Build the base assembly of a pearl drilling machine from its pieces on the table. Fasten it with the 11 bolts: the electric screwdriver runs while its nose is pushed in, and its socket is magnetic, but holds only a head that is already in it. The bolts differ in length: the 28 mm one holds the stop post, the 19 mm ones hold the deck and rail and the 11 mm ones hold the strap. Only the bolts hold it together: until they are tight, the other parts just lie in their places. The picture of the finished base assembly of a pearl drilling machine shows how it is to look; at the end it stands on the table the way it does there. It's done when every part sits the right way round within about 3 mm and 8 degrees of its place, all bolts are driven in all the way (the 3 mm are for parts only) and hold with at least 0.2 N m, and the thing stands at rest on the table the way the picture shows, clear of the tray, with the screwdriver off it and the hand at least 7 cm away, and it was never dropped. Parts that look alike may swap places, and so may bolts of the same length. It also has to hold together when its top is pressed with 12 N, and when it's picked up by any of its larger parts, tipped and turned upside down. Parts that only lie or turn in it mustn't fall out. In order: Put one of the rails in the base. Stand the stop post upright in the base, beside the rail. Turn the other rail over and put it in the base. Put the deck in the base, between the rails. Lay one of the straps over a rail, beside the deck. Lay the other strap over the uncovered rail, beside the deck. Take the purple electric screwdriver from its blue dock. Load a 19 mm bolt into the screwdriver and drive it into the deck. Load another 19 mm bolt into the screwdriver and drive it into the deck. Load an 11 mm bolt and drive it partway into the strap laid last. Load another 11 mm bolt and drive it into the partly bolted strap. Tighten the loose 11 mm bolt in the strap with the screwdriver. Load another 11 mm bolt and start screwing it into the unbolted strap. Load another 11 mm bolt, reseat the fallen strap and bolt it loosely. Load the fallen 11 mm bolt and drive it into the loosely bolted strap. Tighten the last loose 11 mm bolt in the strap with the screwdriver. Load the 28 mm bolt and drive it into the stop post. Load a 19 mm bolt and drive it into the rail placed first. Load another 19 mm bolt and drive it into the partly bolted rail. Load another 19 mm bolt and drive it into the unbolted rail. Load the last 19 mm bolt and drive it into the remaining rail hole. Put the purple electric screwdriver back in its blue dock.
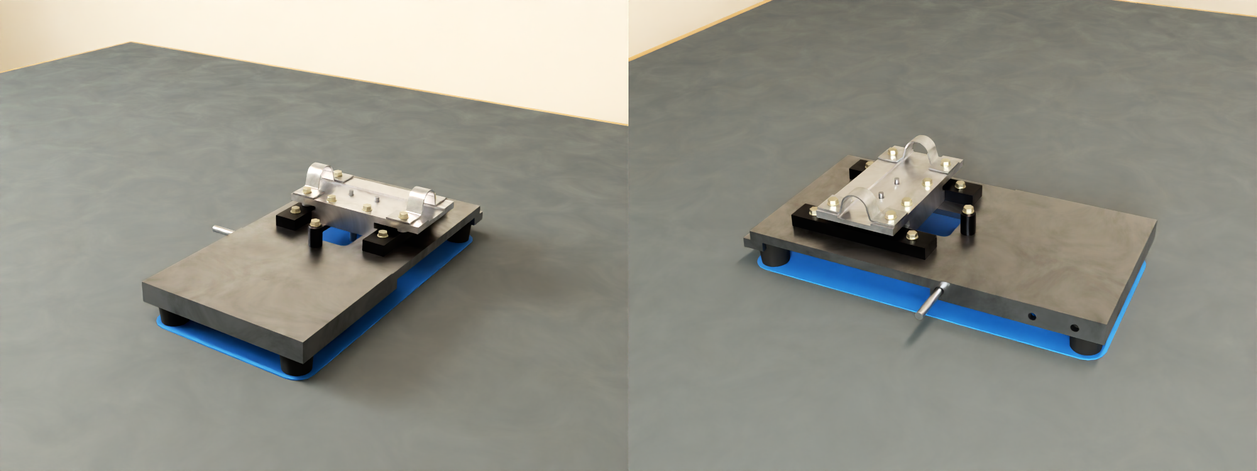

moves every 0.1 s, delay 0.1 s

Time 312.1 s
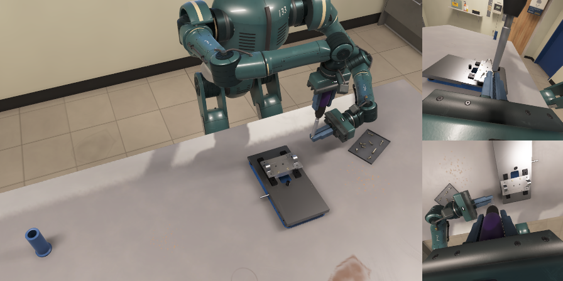C549 R585708461500600501407500464035e511665454 L585744461410520462461500592003e646736555

R500504500
R500504500
R500504500 L500497500499500501500
R500504500
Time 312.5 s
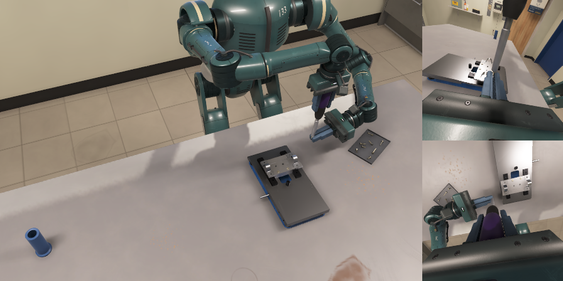C549 R585709461500600501407500464035e511666454 L585745461410521462461500592003e646736556

R499504500
R499505500
R500505500
R500505500 L500498500
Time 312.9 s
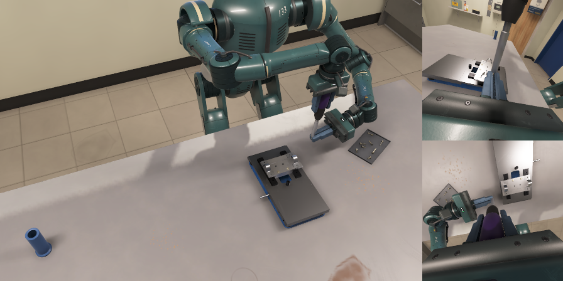C549 R585710461500600501407501464035e511667453 L585745461410521462461500592002e646736556

R500503501
R500499500
R501497500
hold
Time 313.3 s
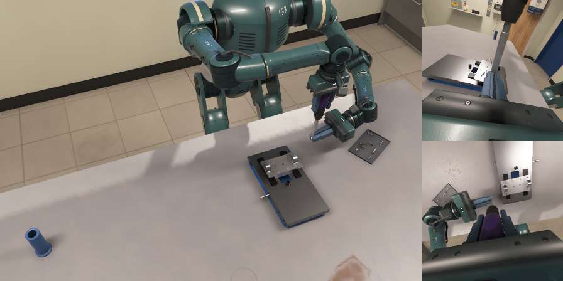C549 R585709460500600501407500464035e511666454 L585744461410520462462500592003e646736555

hold
hold
hold
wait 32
L500499500500500500514
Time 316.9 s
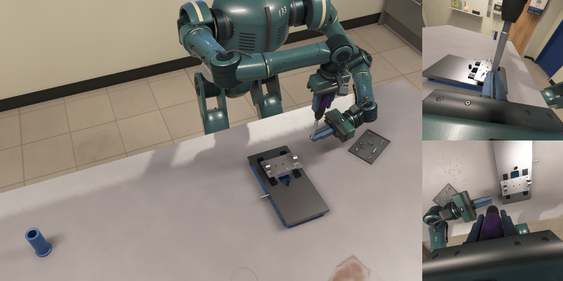C549 R585709461499600501407500464035e512666454 L585744461410520462461500592002e646737556

L500499500500500500511
hold
L500499499
hold
